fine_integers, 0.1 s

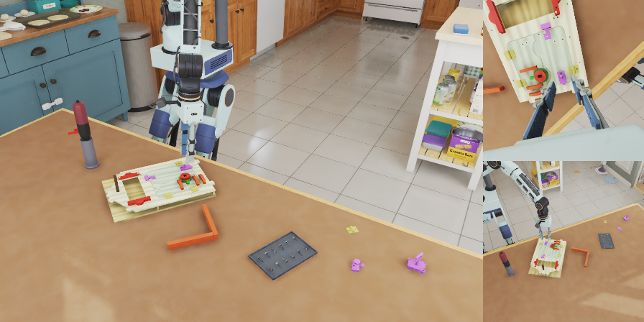R 484 384 79, 9 -5 -99, -55 -84 -1, 40. Base. Camera 1348 1127 773, -71 -45 -54, -53 85 0
48410,38406,7925,29835,-8890,1585,3954,0,0,0

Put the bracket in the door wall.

48632,35960,9445,29823,-8898,1575,5988,0,14,0
